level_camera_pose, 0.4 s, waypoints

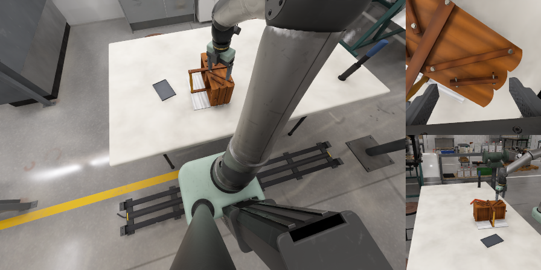R 75 461 527, 4 100 3, 76 -1 -65, 92. Base. Camera 669, 0 91 40, 100 0 0
R519615382504600503576499435092 B500500500

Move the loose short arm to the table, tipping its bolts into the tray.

R519625382
